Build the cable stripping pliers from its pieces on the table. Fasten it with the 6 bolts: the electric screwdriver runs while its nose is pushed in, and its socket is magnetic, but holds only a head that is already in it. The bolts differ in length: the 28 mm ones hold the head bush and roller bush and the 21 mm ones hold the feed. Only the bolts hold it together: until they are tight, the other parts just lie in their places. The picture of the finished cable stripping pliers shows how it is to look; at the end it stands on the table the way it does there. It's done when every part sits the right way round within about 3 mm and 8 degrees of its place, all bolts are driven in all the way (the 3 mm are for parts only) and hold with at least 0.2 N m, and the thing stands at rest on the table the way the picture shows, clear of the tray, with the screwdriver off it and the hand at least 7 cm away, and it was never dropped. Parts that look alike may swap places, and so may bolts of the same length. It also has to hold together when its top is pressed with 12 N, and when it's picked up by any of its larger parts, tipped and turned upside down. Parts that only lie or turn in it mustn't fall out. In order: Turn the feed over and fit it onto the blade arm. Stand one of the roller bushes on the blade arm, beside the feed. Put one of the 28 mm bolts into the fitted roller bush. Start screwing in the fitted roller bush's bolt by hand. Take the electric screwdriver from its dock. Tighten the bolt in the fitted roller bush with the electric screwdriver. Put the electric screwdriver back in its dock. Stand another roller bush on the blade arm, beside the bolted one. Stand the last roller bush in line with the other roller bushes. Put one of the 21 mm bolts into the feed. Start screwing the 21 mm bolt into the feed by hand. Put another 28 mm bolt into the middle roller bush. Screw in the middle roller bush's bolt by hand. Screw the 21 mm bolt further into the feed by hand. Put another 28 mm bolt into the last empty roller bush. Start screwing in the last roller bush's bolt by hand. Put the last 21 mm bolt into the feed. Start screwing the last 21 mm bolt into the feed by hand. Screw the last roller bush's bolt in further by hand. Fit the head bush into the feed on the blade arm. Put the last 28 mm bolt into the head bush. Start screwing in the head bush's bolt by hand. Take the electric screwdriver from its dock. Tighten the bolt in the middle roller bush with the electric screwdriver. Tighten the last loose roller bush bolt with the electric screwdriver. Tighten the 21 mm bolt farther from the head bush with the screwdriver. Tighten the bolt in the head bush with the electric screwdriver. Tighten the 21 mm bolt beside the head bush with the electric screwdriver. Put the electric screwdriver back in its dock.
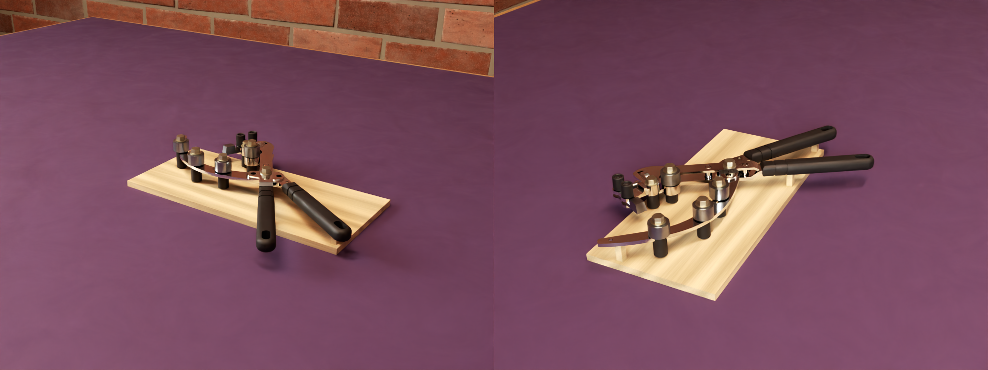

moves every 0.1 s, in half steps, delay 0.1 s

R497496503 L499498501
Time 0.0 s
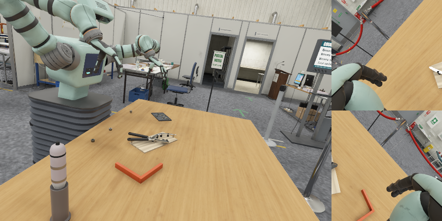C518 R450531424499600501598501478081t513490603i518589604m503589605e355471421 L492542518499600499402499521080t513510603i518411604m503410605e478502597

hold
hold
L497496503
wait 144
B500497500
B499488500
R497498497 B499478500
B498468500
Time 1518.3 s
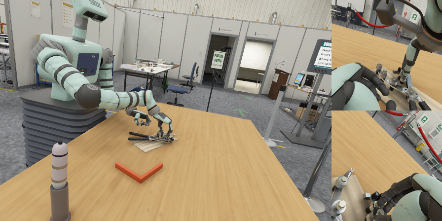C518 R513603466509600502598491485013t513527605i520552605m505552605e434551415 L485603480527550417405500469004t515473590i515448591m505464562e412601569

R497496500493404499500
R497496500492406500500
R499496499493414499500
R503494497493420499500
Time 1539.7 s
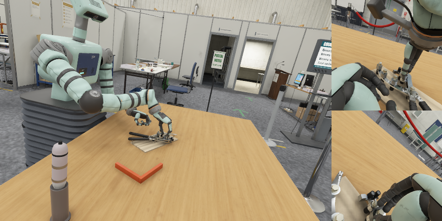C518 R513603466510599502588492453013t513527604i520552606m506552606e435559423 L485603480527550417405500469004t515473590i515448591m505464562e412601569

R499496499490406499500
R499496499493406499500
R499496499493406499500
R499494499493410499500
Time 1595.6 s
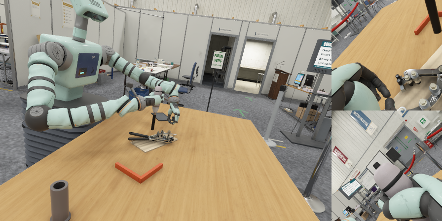C518 R503554470524488596597495475000t530555586i516529562m504528561e403575407 L520598484480597487446500584000t515468591i515453592m505464562e471555568

R532504589499480501500 L499512501
R533508582499482501500m501511483 L499504501
R525512567499488499500 L497500503501500499500
R516520550499494499500 L496498502
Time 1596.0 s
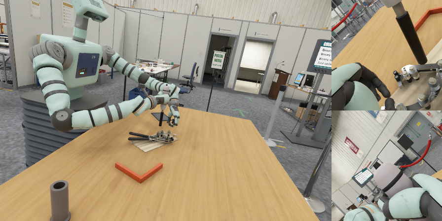C518 R510557488511488599599494488000t530555586i516528562m505528561e415580421 L520600484480597488446500584000t515468591i515453592m505464562e471556568

R508522535
R505518524
R503510514
R502502507
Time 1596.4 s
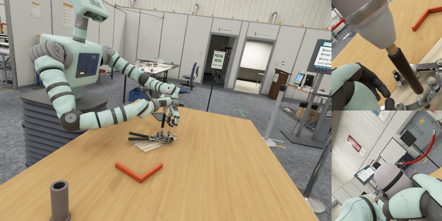C518 R512562493510488599599494489000t530555586i516528562m505528561e416583428 L520600484480597488446500584000t515468591i515453592m505464562e471556568

Ri502508480
R497496500497500500500m500511484
hold
hold
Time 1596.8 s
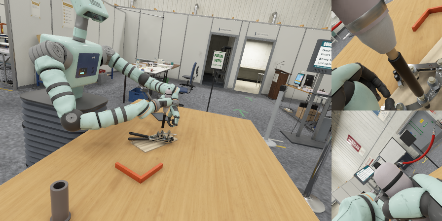C518 R512562494510489599599494489000t531555586i516528562m505528561e416583428 L520600484480597488446500584000t515468591i515453592m505464562e471556568

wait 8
Ri501508480
hold
hold
Rm499511484
hold
hold
hold
hold
Rm500511485
hold
hold
hold
hold
Rm501511485
hold
hold
hold
hold
Rt497508494
hold
hold
Rm500511484
hold
Rt498508496
hold
hold
hold
Rm499511484
hold
hold
hold
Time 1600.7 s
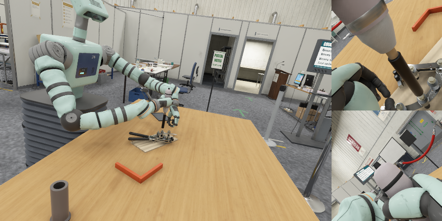C518 R512562494510489599599494489000t530555585i516528562m505528561e416583428 L520600484480597488446500584000t515468591i515453592m505464562e471556568

hold
hold
Rt498509494m500511484
hold
hold
hold
Rm501511484
hold
hold
hold
hold
Rt497509493
hold
hold
Rm500511484
hold
Rt498508495
hold
hold
hold
Rt498508495
Rm499511484
hold
hold
Rt498508495
hold
hold
Rm500511484
hold
hold
Rm501511484
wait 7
Rm500511484
hold
hold
hold
hold
hold
hold
Rm499511484
hold
hold
hold
Rt497508495
hold
Rm500511484
hold
Rm501511484
Ri502508480
hold
hold
